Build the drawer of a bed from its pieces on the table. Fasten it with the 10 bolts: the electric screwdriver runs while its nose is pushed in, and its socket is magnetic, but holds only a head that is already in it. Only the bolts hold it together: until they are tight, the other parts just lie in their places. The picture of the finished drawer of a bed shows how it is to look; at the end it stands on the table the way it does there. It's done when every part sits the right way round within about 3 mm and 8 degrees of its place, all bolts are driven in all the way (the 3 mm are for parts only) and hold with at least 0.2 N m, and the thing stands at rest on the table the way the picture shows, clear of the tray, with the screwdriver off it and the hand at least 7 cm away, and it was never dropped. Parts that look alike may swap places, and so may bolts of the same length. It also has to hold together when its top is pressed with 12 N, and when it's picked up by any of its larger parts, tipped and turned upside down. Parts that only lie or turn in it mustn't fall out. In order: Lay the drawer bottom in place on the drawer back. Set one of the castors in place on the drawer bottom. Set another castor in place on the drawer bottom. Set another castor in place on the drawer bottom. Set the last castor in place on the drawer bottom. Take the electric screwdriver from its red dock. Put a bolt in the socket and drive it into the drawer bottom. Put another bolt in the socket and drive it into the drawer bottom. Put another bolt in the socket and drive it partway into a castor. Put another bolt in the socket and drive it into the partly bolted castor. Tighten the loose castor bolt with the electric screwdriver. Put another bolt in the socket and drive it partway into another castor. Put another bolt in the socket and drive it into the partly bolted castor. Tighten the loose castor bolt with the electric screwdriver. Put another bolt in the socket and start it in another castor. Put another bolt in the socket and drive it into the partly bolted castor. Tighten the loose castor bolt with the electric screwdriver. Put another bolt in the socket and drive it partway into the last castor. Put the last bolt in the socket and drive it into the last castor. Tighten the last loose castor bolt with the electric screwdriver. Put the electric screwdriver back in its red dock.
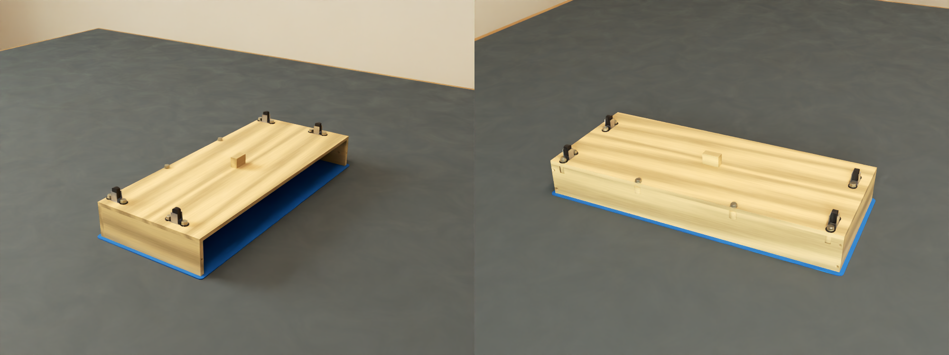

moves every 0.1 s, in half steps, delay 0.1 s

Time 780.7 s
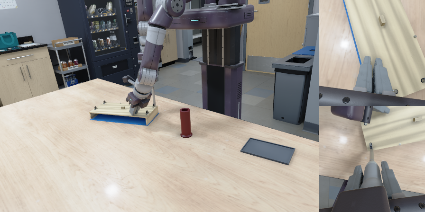C522 R484579519498600498409499541035e490454536 L459608500461581544574500567008e511501491

R502484501
hold
hold
R501498503
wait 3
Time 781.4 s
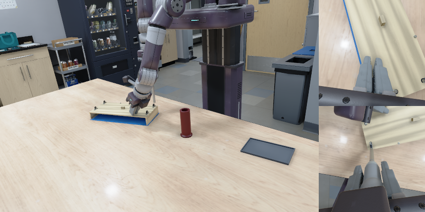C522 R484577519498600498409499541035e491452537 L459608500461581544574500567008e511501491

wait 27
R498496499
R493494497
R486492491500498500500
R483492485500496500500
R484492486
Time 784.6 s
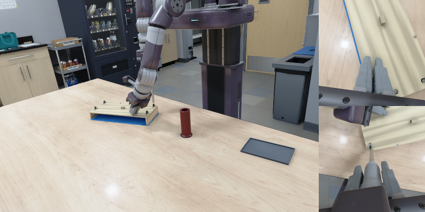C522 R482576518498600498408499540035e490451537 L459608500461581544574500567008e511501491

R488492492500498500500
R491494496
hold
hold
